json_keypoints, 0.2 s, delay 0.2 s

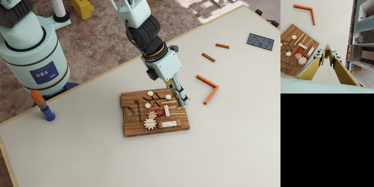R 738 409 256, 45 25 -86, 88 0 47, 17. Base. Camera 1094 -7 1103, -47 29 -83, 54 84 -1
{"arm": {"points": [683.2, 379.5, 358.9, 721.3, 409.0, 247.5, 753.8, 409.1, 264.7]}, "base": [0.0, 0.0, 0.000]}

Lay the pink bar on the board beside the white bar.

{"arm": {"points": [683.0, 393.7, 329.7, 714.4, 416.5, 215.7, 732.0, 422.6, 223.6]}, "base": [0.0, -0.1, 0.000]}
